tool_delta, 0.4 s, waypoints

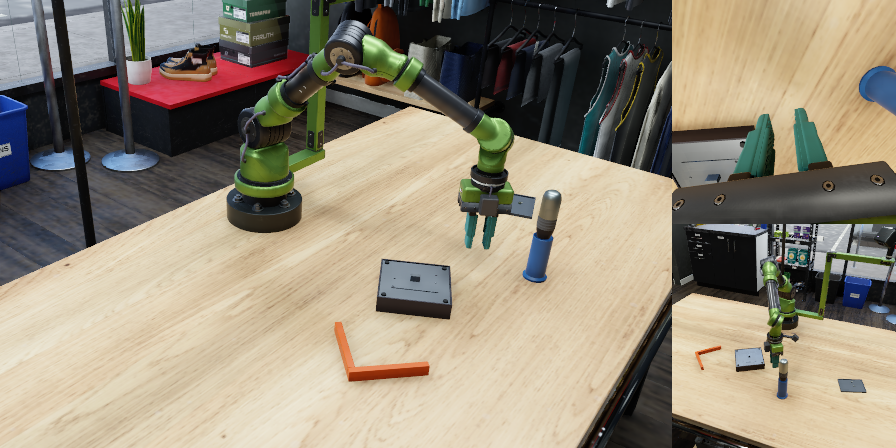R 314 656 1169, 0 100 0, 100 0 -2, 24. Camera 732, 2 48 88, 100 -5 0

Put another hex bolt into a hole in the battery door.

R536533502500500445500
